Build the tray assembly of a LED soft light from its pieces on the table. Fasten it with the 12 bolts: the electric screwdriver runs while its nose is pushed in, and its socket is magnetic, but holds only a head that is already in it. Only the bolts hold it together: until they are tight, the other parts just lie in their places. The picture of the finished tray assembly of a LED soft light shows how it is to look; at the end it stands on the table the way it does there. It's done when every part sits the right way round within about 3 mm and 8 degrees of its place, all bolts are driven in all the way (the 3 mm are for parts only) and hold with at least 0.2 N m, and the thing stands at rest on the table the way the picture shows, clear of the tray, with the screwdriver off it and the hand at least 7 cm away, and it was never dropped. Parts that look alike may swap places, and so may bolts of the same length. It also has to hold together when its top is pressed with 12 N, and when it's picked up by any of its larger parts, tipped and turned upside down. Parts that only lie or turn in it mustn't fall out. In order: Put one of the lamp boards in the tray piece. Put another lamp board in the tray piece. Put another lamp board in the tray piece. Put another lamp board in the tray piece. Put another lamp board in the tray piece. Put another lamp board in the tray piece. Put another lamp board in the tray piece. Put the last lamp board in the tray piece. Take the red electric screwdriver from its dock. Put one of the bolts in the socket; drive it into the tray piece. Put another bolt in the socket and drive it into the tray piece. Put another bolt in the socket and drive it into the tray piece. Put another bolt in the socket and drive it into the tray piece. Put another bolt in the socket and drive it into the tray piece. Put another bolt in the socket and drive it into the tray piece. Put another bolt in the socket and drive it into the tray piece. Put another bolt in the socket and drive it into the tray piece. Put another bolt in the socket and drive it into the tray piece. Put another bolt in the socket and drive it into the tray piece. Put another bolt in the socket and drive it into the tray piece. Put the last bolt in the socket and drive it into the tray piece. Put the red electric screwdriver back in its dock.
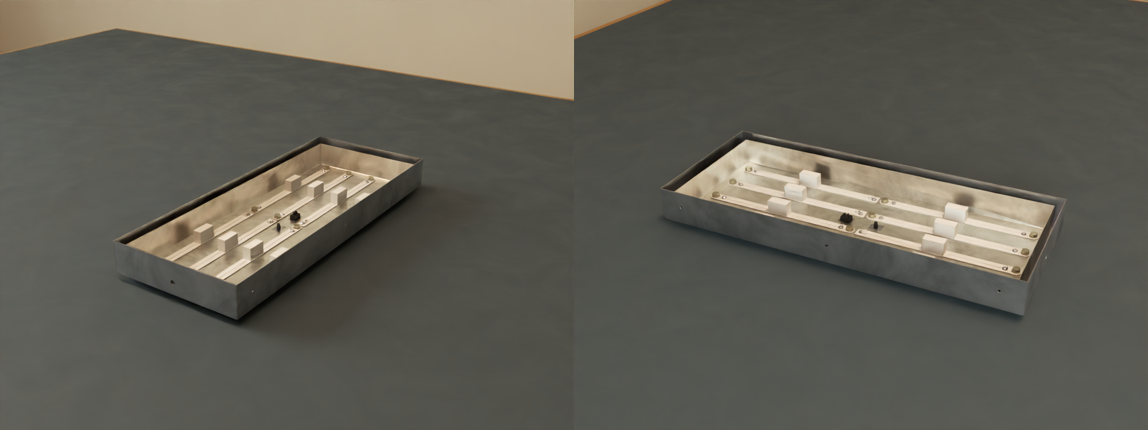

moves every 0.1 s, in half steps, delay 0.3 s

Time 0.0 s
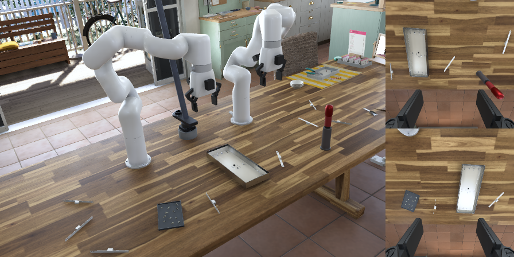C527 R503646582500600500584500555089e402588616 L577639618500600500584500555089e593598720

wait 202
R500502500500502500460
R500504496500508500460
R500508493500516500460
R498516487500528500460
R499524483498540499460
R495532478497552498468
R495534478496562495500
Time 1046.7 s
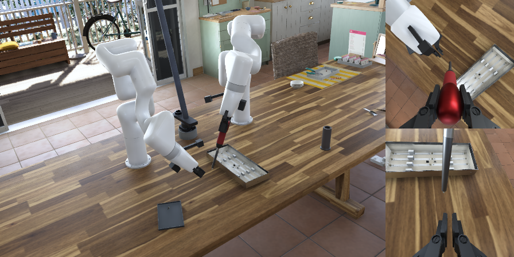C527 R489707553554582516544488411008e422587613 L521663569470595489526519595034e554592681

R438510444470466538500 L505498538516448484500
R438512444474468540500 L505502538515446483500
R439510442474466540500 L504506540515446483500
R445514448480468537500 L503512537512450484500
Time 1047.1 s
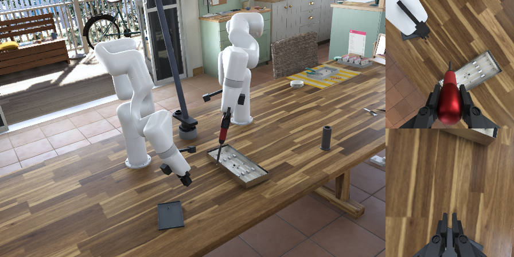C527 R475709540530595503567482428008e422587612 L522661575480598493499507600034e553591685

R451520457485472533500 L503518530509458485500
R464524467489480526500 L504530521504470489500
R475526476492486516500 L502542513501482494500
R488522486495492509500 L501542505502492497500
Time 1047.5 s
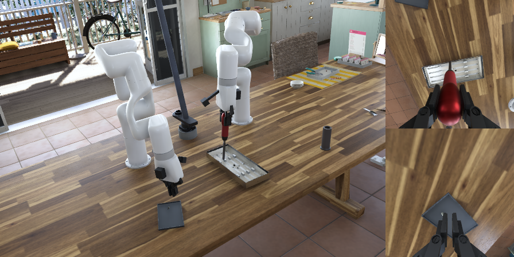C527 R463711529503600491586492450008e423588607 L523663583495600498462500592034e552590688

R492516493 L501538503
R501508498 L499528502
L500518500
L502508501
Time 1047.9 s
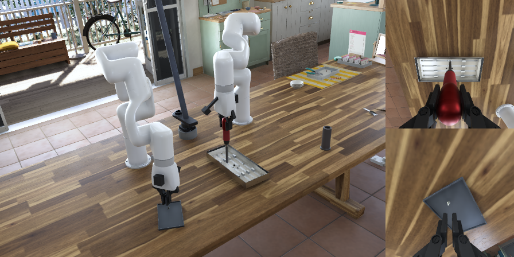C527 R458716524494599486591500458008e425589602 L524671585500600499451500587034e551590688

R500500500
L500500500
L500498500500498500500
L500498500
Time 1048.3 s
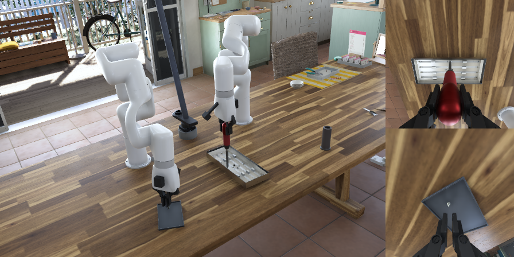C527 R458717524494599486591500458008e425589601 L524676586500600499451500587034e551590687

L500498500
hold
hold
hold
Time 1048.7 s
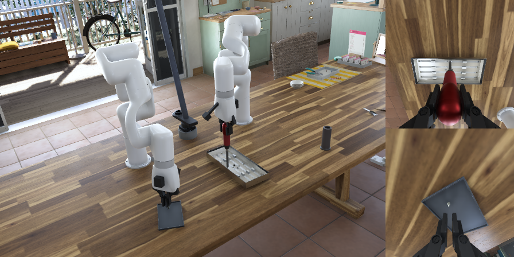C527 R458717524494599486591500458008e425589601 L524676586500600499450500587034e551590687

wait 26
R500506500 L501498498
R500514500502502501500 L504500498
R498524499
R498524499499502502500 L501502498
R497520501 L498504499
R498514499 L498504499
R499510497 L500504500
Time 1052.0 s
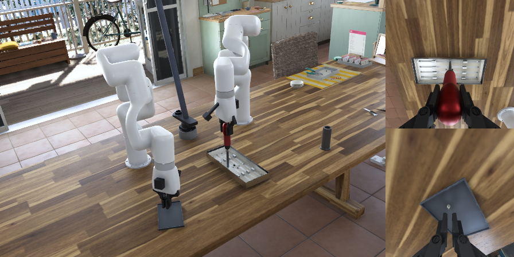C527 R458720524493599486590500457008e426590598 L524676585500600499450500587034e551590686

R499506497 L500504500
L500504500
R500502500 L500502500
L500502500
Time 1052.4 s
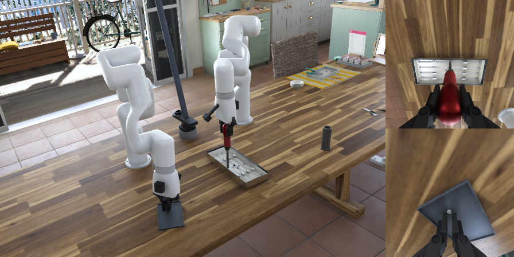C527 R458724524492599486590501457008e428591595 L524678585500600500450500587034e551591686

R499502502
hold
L500500500
hold
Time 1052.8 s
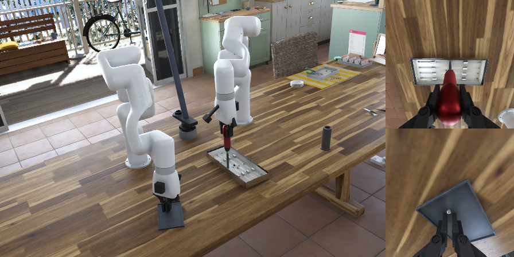C527 R458724523493599486590501457008e428591595 L524679585500600500450500587034e551591686

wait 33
R501502503 L497502501
R502502504500500500495 L497504501
R502502504500500500492
L498504499
R501498503 L500504500
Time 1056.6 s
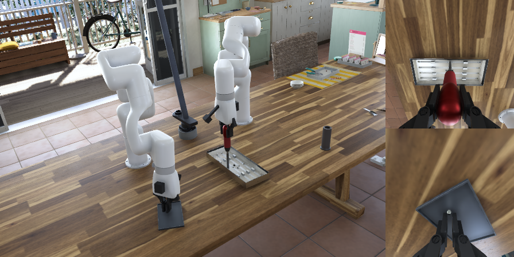C527 R458724523493599486590500456008e427591595 L524679585500600499450500587034e551591686

R499490502 L502504504
R507480504502504497500 L505504503
R514472511503508490500 L505504503
R524468526506514483500 L503504502
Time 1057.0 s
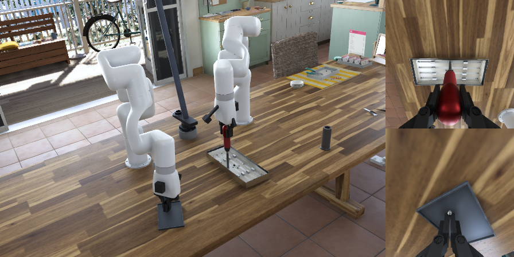C527 R458723525492599486590501456002e427591596 L524679585500600500450500587034e551591686

R534466541509520477500 L498504503
R548470557513528471500 L495504504
R555474568517534464500 L495504504
R560480571521536461500 L497504501
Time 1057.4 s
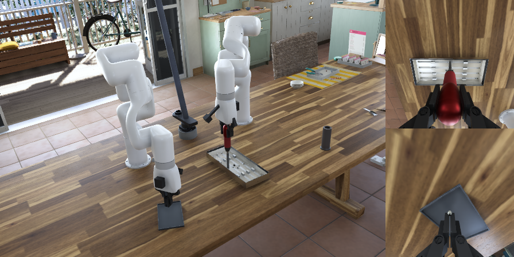C527 R462717528501599489586494449001e424589604 L525679585499600499450501587034e551590686

R564486569524536461500
R569496565531534460500 L502504497
R573502558534532460500 L504504498
R573510549536528463500
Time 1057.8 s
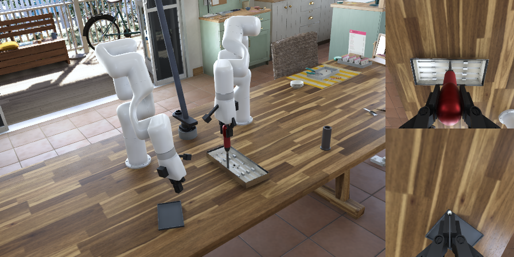C527 R474712543525597499567482428001e422587614 L524679585500600499450501587034e551591686

R572516543539526465500
R563514535536522471500
R550508530529516475500 L501504503
R534502521519512484500
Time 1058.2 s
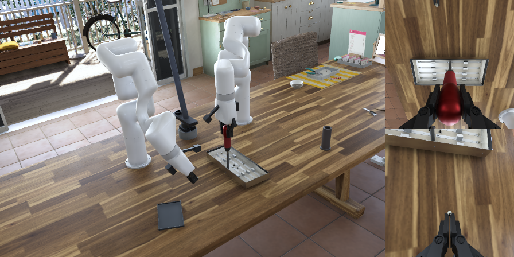C527 R490713555552584514544487411001e425588608 L524679585499600500450500587034e551591686

R519502511512508491500
R507502504
hold
hold
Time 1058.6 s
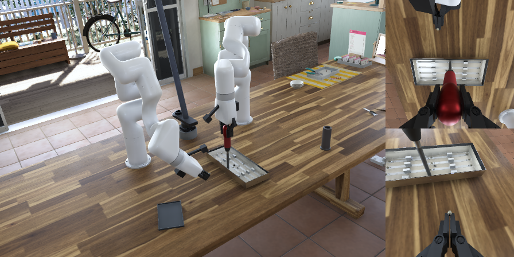C527 R499715561566572521533498406001e428589604 L524679585500600499450501587034e551591686

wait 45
L499508502
hold
L501510503
L501510503
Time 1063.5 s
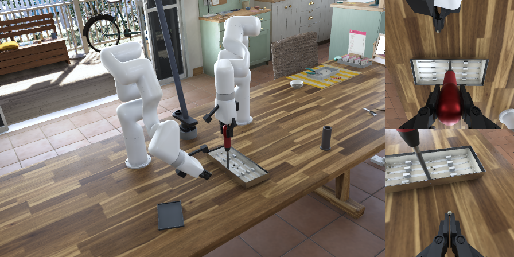C527 R500715561567571522532500405001e429589603 L524679585500600499450501587034e551591686

hold
hold
L501510503
hold
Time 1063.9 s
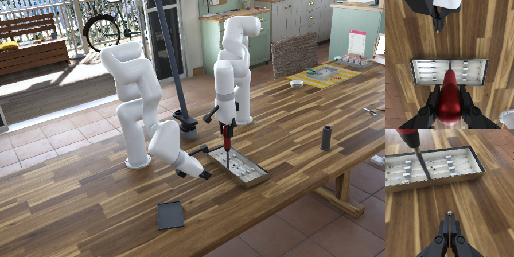C527 R500715561567571522532500405001e429589603 L524679585500600499450501587034e551591686

hold
hold
hold
hold
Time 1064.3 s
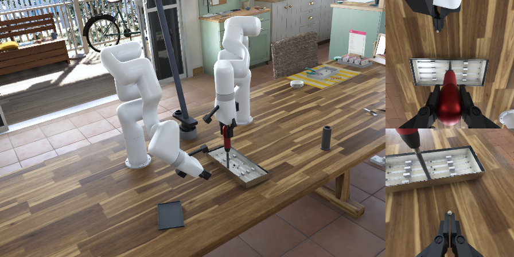C527 R500715561567571522532500405001e429589603 L524679585500600499450501587034e551591686

hold
hold
hold
L500510504
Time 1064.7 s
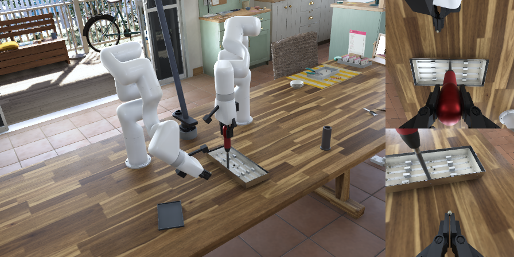C527 R500715561567571522532500405001e429589603 L524679585500600499450501587034e551591686

hold
hold
hold
hold
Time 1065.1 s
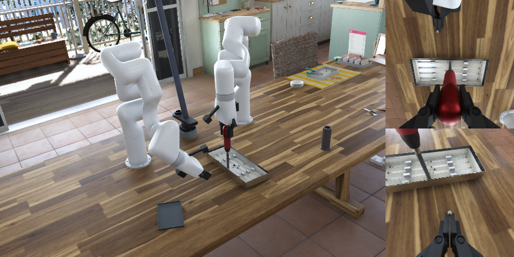C527 R500715561567571522532500405001e429589603 L524680586500600498450501587034e551590687

hold
hold
L501510503
hold
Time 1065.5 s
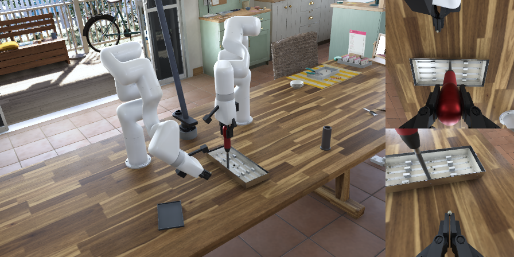C527 R500715561567571522532500405001e429589603 L524680586500600498450501587034e551590686

hold
hold
hold
hold
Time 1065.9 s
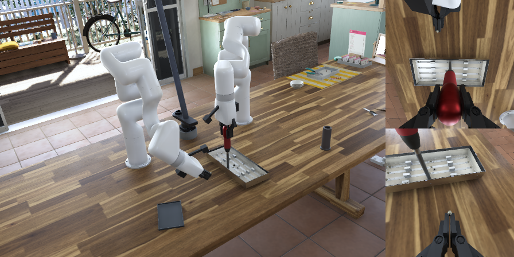C527 R500715561567571522532500405001e429589603 L524680586500600498450501587034e551590686

L501510503
hold
hold
hold
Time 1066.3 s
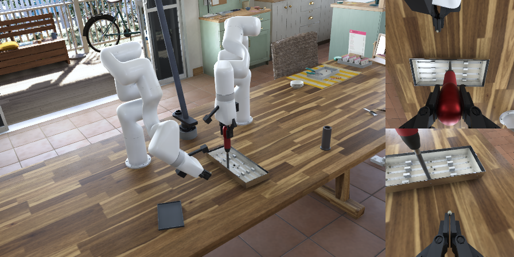C527 R500715561567571522532500405001e429589603 L524680586500600498450501587034e551590686

hold
hold
hold
hold
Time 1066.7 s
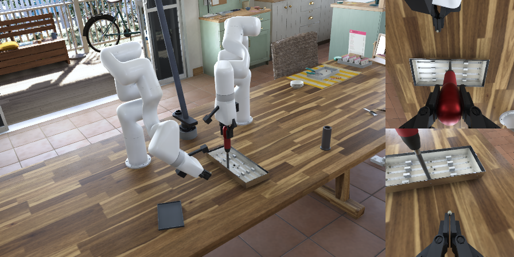C527 R500715561567571522532500405001e429589603 L524680586500600499449501586034e551590686

hold
Le511502493
hold
hold
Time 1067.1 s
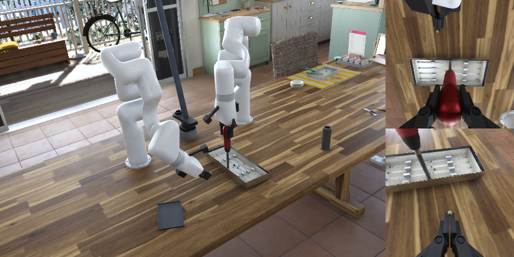C527 R500715561567571522532500405001e429589603 L524680586500600499450501587034e551590686

hold
hold
hold
hold
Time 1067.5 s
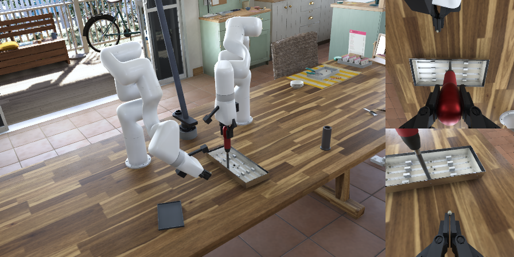C527 R500715561567571522532500405001e429589603 L524680586500600498450501587034e553591686

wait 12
L501508503
L501504503
L500500504500500500500
L496500511495500497500
L489500522490500494500
L480502533481502489500
L476504539476502486500
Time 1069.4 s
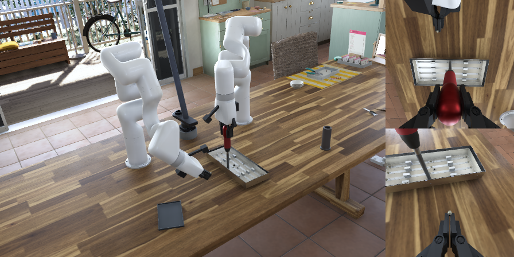C527 R500715561567571522532500405001e429589603 L524679587500600497450503587034e552590688

L474504543474500485500
L476508544473498486500
L478508540476500486500
L480506533481500489500
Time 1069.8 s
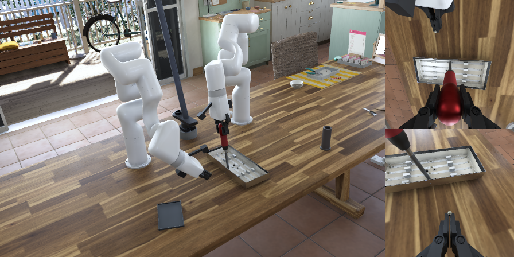C527 R500715561567571522532500405001e429589603 L519680595511597479452524584034e550587701

L489496519490500494500
L492484514
L489468514
L491462518
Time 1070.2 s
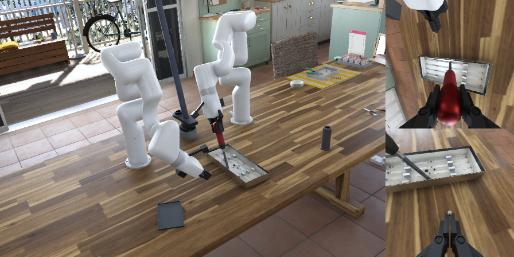C527 R500715561567571522532500405001e429589603 L516682602518591464454541579034e549587710

L491458515
L493466512
L496482507
hold
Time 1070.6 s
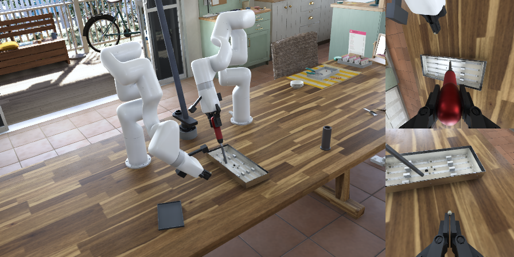C527 R499715561567571522532500405001e429589603 L513675605519591464455540580034e550587716

L500498500
L500498500498500499500
hold
hold
hold
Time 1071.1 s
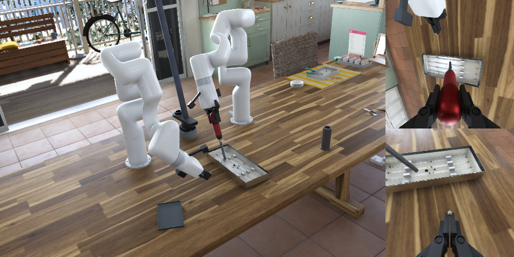C527 R500715561567571522532500405001e429589603 L513673606519591464455540580034e550587718

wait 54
L499496497499498502500
L501494491501494505500
L507488481502488513500
L514482473503482523500
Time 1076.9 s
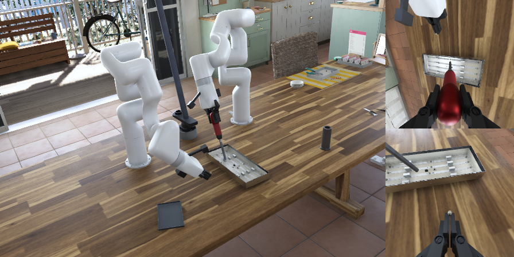C527 R500715561567571522532500405001e429589603 L513673606519591464455541579034e550587718

L517474464505478531500
L525470454507472535500
R500500500501500498500 L527472447510466538500
L524472437513458540500
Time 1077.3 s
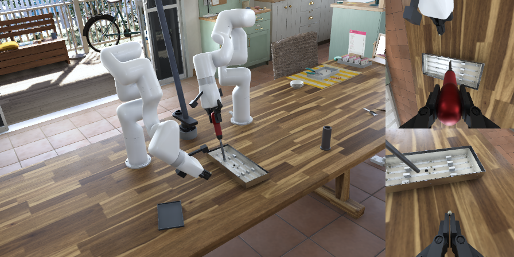C527 R500715561567571522532500405001e429589603 L515670602511594467442533575034e550587715

L517476433517452541500
L509480426521444538500
L510486422522440537500
L506494429523446532500
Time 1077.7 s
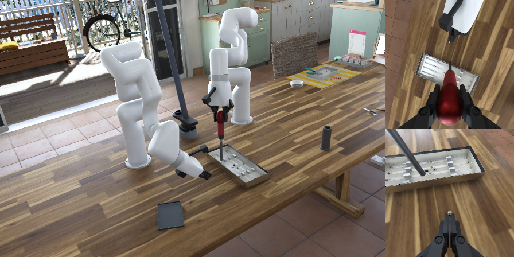C527 R499715561567570523531500405001e429589603 L519665591493597475420510560034e552587707

L506498443520456526500
L502504457515468521500
L499506474510482515500
L499510486505492508500
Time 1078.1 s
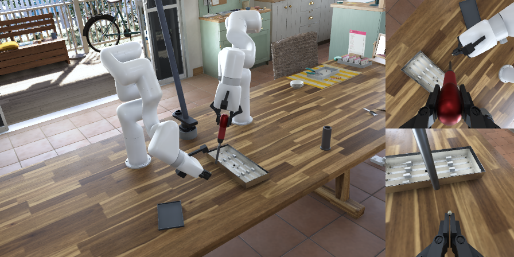C527 R500715561567570523532500405001e429589603 L521662574474595486404476517034e554591686

hold
L498502499500500500500
hold
hold
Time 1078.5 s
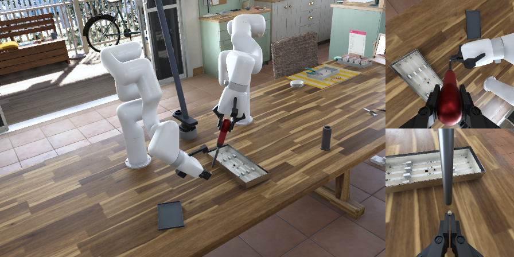C527 R500715561567570523532500405001e429589603 L522664569467594488406467503034e555592681

hold
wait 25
R503490502
R510478503
R511478504
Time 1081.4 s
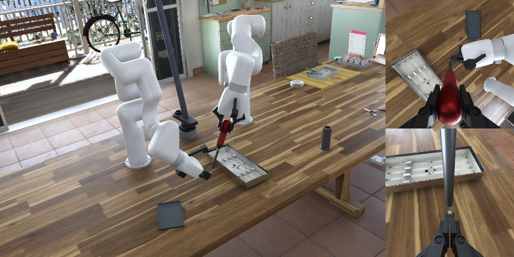C527 R500715561567570523532500405001e429589603 L521664569467594489405468503034e555592681

R505486503
R502490501
R502492501
R502494501
